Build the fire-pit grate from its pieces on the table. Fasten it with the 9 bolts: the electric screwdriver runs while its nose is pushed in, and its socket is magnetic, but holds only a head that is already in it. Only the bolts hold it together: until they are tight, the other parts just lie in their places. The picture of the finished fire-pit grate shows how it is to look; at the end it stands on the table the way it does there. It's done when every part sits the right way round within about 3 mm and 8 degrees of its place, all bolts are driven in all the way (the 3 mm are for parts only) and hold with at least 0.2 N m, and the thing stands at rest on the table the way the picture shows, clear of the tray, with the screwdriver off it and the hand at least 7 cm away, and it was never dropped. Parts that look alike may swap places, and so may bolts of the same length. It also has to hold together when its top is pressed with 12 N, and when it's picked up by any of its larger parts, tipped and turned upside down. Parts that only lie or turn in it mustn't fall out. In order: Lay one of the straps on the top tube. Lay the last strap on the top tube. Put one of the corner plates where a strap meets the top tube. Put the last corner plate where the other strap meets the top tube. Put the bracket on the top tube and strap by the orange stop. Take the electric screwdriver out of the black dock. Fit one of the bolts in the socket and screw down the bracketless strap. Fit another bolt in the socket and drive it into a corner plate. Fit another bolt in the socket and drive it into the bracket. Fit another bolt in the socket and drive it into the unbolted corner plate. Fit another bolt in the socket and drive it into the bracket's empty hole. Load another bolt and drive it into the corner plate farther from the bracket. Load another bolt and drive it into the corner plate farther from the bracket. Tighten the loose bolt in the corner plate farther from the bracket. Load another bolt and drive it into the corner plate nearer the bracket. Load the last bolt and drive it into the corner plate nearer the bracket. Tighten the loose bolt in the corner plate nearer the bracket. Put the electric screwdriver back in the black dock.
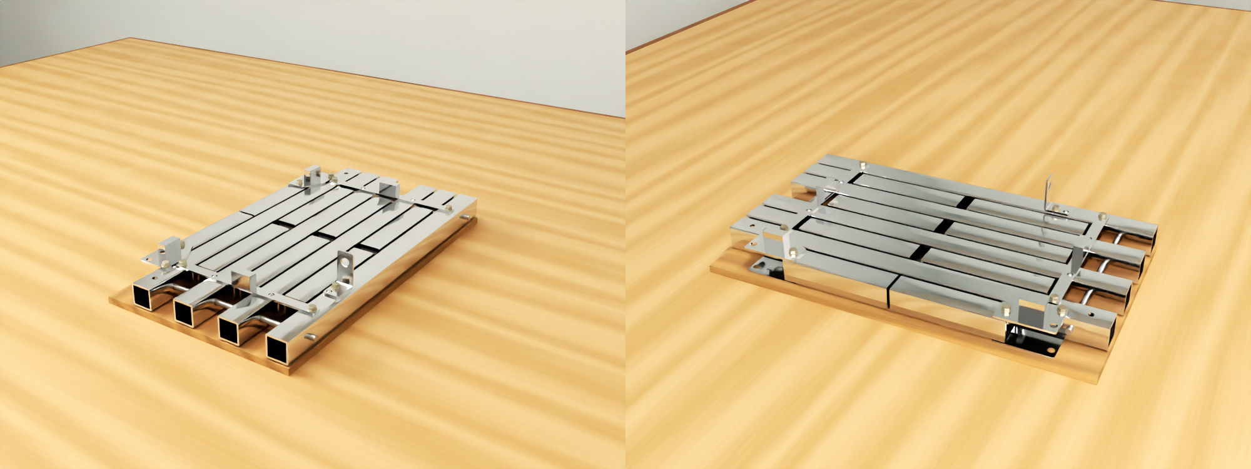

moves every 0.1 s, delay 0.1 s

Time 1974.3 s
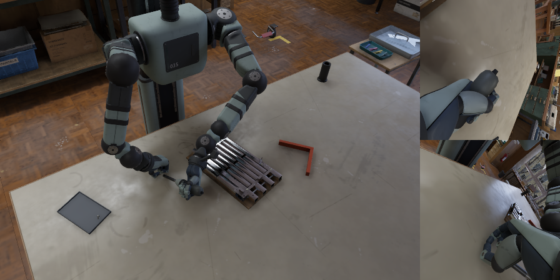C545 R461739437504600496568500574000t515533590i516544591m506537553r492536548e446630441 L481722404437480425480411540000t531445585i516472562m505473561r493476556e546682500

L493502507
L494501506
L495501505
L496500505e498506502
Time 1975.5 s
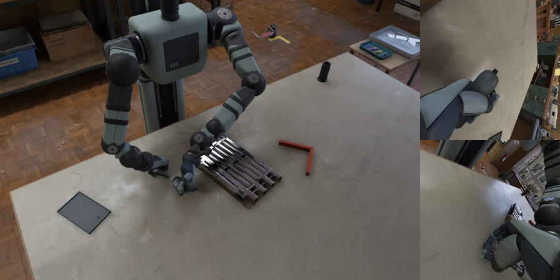C545 R460739438504600496568500574000t516533591i516543590m506537553r492536548e446630440 L476722407437480425479411541000t531446586i516472562m505473561r493475557e545684501

L496502504m500491485
Rt499503498i500498500 L497503504
L496504505
Rm500500501 L496503505
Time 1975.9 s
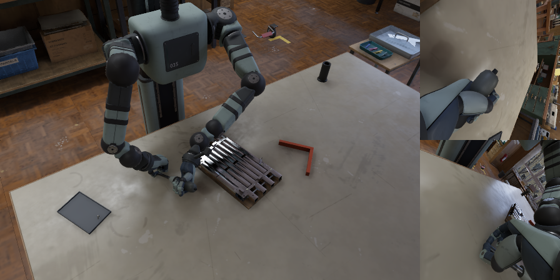C545 R460739438504600496568500574000t516533591i516543590m506537553r492536548e446630440 L476723407437480425480411541000t531446586i516472562m505473561r493476557e545685501

hold
L499501503t498493496i501492483r499489488
L501500500
Rt499501499i500499500 L504499498
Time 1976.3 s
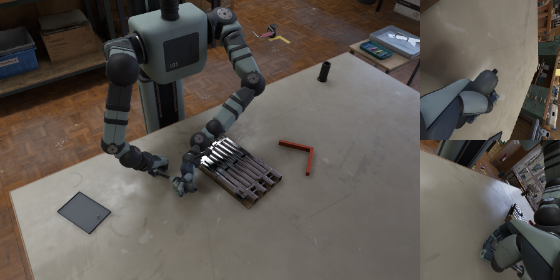C545 R460739438504600496568500574000t516534590i516543590m506537554r492536548e446630440 L477723406437480425480411540000t531445586i516472562m505473561r493476556e545685501

Rt500499500i500500499 L505498497
Ri500501500 L509496494
Rt500498500 L512494491
Ri500502500 L514492490
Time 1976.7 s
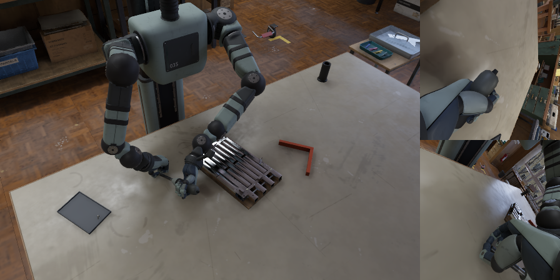C545 R461739437504600495568500574000t516533590i516544590m506537554r492536548e446630440 L480722404437480425480411540000t531445586i516472562m505473561r493476556e545683501

Rt499497500i499504501m500500502r500499504 L513493491
Ri499505501m500499506 L510494494
Rt499498500m500499506r500499505
Rt499499500i500502501m500499504r500499504
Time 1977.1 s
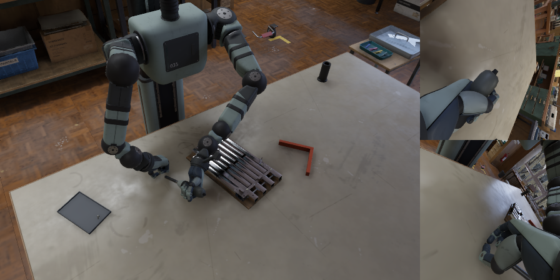C545 R461739437504600496568500574000t515530590i515548591m506536559r492535552e446630440 L484720401437480425480411540000t531445586i516472562m505473561r493476556e546682500

Rm500500502r500499504 L500498501
Rm500500502 Lt497493495
hold
Li502492483
hold
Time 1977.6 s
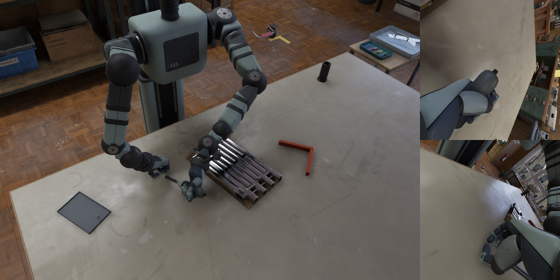C545 R461739437504600496568500574001t515529590i515550591m506536562r492534555e446630440 L484720400437480425480411540000t531445585i516472562m504473561r493476556e546682500

hold
Lt498494496
Lm499490486
hold
hold
Lm500490486r499488489
Ri499501500
Lt498495497
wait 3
Lr498488489
hold
Ri500499500 Lt497495497m501490486
hold
hold
Lr499488489
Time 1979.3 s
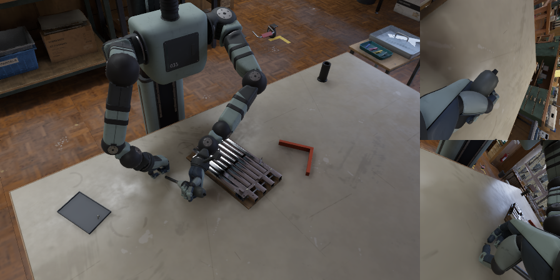C545 R461739437504600496568500574001t515529590i515549591m506536562r492534555e446630440 L484720400437480425480411540000t531445585i516472562m505473561r492476556e546682500

hold
hold
hold
Lt498494497
hold
hold
Lr499488489
hold
Lm500490486
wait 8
Lm499490487
hold
hold
hold
Lm500490486
hold
hold
hold
Lt498493496m501490486
hold
hold
hold
Lr500488489
hold
hold
hold
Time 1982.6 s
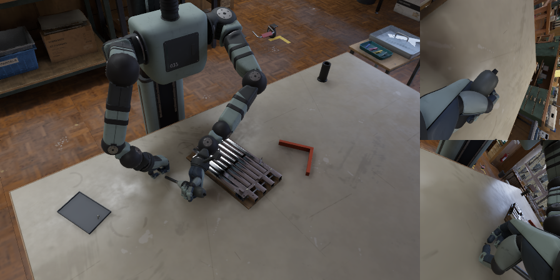C545 R461739437504600496568500574000t515529590i515549591m506536562r492534555e446630440 L484720400437480425480411540000t531445586i516472562m504473561r492476556e546682500

Lt497493495m500490486
Li502492482r499489489
hold
Lr498489489
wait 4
Lt498494497
Lm499490486
hold
hold
hold
Rt500502500i500498500
R500500501t500505500i501496500 Lr499489488
Ri501496500 Lm500490485
R500500502t500504500i501496500 Lt497494496
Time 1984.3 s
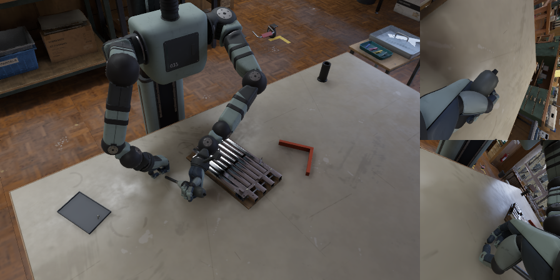C545 R461739437504600496568500574000t515532590i516547591m506536562r492534555e446630440 L484720400437480425480411540000t531445586i516472562m504473561r492476556e546682500

Rt500504500i500496500
Rt500501499i500499500 Lm501490486
Rt500503497i500497498m500500498r500500498
Rm500500497
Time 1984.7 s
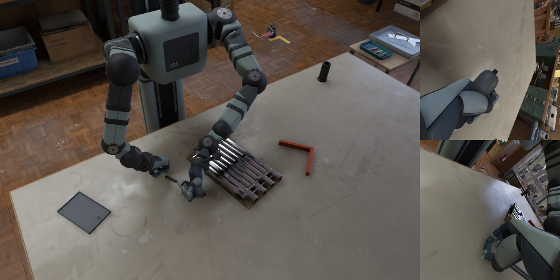C545 R461739438504600496568500574000t515534591i516545592m506536562r492534555e446630440 L484720400437480425480411540000t531445585i516472562m505473561r492476556e546682500

R501500501t501504498i501496498r500500497 Lr499488489
R501499501m500500497
Rm500500497r500500498
R500499501r500500498
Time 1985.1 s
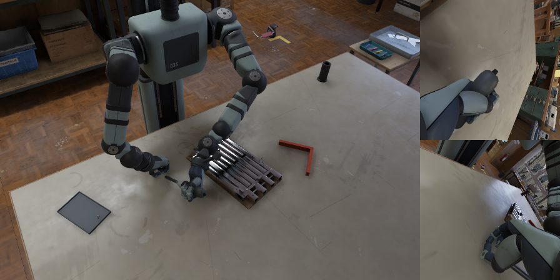C545 R461739437504600496568500574000t515534590i516544591m506536558r492534552e446630440 L484720400437480425480411540000t531445585i516472562m505473561r493476556e546682500

Rm500500497r500500498
Rr500500498
Rm500500498r500500498
Rm500501498r500501498 Lm500490486
hold
